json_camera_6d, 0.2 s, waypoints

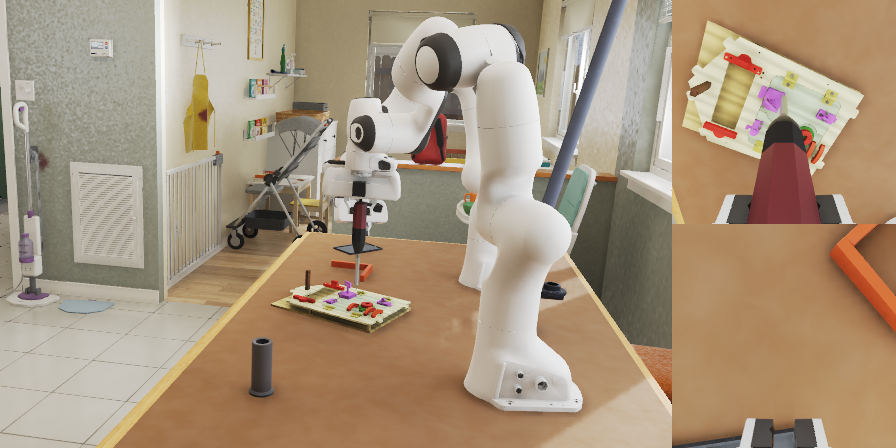R 90 29 2227, 9 98 -16, -83 -2 -55, 12. L 62 -36 1720, -4 97 23, 99 8 -15, 34. Camera 590, 4 -98 -22
{"right": {"position": [0.090, 0.029, 2.227], "rotation": [0.544, -0.186, -0.818, -0.834, -0.016, -0.552], "gripper": 0.012}, "left": {"position": [0.062, -0.036, 1.720], "rotation": [0.164, -0.222, 0.961, 0.986, 0.077, -0.150], "gripper": 0.034}}

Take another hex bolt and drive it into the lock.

{"right": {"position": [0.125, 0.023, 2.310], "rotation": [0.643, 0.087, -0.761, -0.765, 0.136, -0.630], "gripper": 0.012}, "left": {"position": [0.063, -0.039, 1.720], "rotation": [0.166, -0.222, 0.961, 0.985, 0.082, -0.151], "gripper": 0.000}}
